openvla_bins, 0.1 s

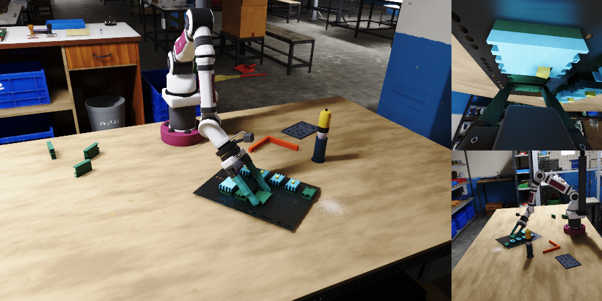R 99 125 1038, 59 81 2, 51 -39 76, 65. Camera 621, 2 -88 -47

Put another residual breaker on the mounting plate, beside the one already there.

128 129 128 128 127 127 174
